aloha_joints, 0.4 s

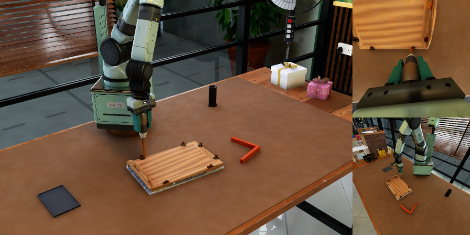R joints 27 31 -39 141 -127 -24 -71, 145 -290 167, -1 2 -100, -65 -76 -1, 37. Camera 485 -1601 875, -14 88 -45, 99 15 -2
[0.463, 0.541, -0.685, 2.461, -2.225, -0.425, -1.243, 0.40]

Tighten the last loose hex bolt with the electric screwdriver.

[0.469, 0.538, -0.687, 2.465, -2.228, -0.425, -1.249, 0.29]
